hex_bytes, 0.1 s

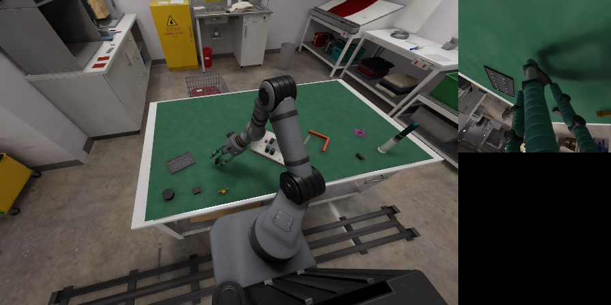R -70 717 489, -62 78 2, 78 62 -3, 56. Base. Camera 764, 0 80 60, 100 0 0

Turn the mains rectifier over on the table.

8098057F19B38158009EF800800800
